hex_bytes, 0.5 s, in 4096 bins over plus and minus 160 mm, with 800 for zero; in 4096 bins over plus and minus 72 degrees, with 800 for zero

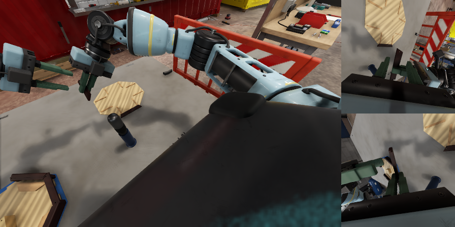R -302 275 304, -52 71 -46, 56 70 45, 7. L -355 246 317, 53 71 47, 52 -71 47, 45. Base. Head -42 54. Camera 510, 0 81 59, 100 0 0

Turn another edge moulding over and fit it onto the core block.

81C7E881380E7FF7D9FFF8057FC82480080080097F800800800800800
